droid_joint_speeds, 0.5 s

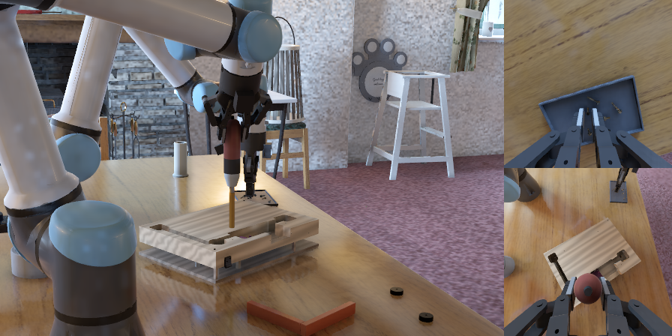R joints 17 -16 121 117 64 -66, 371 -73 274, 4 47 -88, 100 -7 1, 33. L joints -11 17 121 138 90 144, 563 382 37, -1 0 -100, 42 91 -1, 11. Camera -56 -1439 525, 32 92 -22, 95 -32 2

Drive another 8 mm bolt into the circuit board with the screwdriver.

[0.00, 0.00, 0.00, 0.00, 0.00, 0.00, 0.73, 0.00, 0.04, 0.02, 0.05, 0.00, 0.00, 0.87]
